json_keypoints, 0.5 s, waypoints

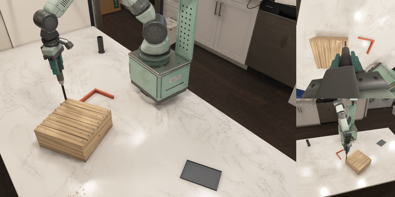R 465 -130 279, -1 1 -100, -73 -68 0, 34. Camera 762 914 913, -48 -62 -62, -79 61 0
{"arm": {"points": [465.7, -131.0, 398.8, 484.7, -111.7, 278.8, 445.1, -148.7, 278.8]}}

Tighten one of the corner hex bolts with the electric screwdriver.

{"arm": {"points": [465.2, -130.9, 393.5, 471.7, -123.0, 273.6, 457.1, -136.6, 273.5]}}
